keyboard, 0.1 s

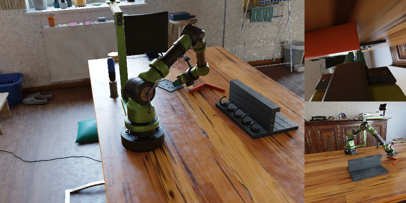R 103 666 1585, -54 59 61, -75 0 -66, 13. Camera 1447, -2 44 90, 100 4 0

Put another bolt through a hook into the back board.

> x13
